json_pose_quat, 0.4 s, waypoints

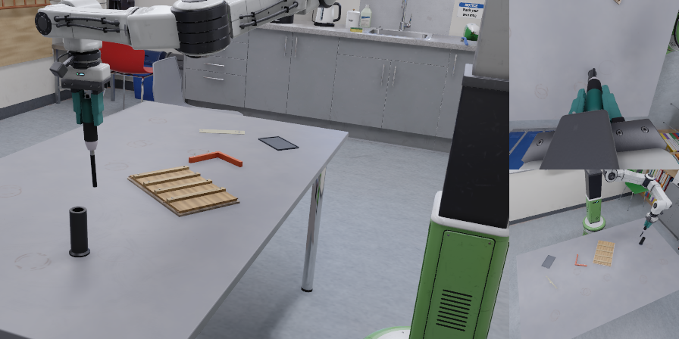R 750 240 316, -1 -8 -100, -99 -17 2, 30. Base. Camera -12 1332 682, 30 -89 -34, -94 -34 7
{"arm": {"position": [0.750, 0.240, 0.316], "rotation": [0.033, 0.763, -0.645, 0.021], "gripper": 0.030}, "base": [0.000, 0.000, 0.000]}

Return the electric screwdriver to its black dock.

{"arm": {"position": [0.757, 0.286, 0.294], "rotation": [0.000, 0.788, -0.616, 0.005], "gripper": 0.000}}
